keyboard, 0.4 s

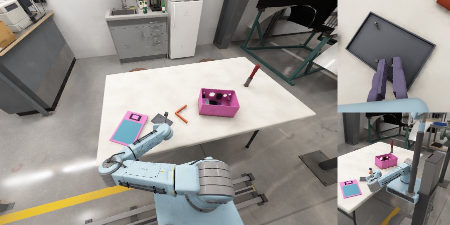R -36 781 518, -7 68 73, 100 0 10, 11. Base. Camera 1566, 0 78 63, 100 0 0

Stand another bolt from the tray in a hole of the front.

> f6
